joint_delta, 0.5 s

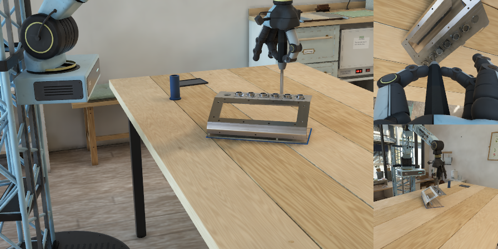R joints 17 35 25 92 -13 55 -104, 771 25 232, 1 6 -100, -42 90 5, 21, tips 0 -26 158, 30 95 177, 0 19 160, -30 95 176. Torso joints 464. Camera 408 -1680 579, 3 95 -31, 100 -4 -3

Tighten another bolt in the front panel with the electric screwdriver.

R499496500513500491504485t500512494i500500500m500481490r500500500
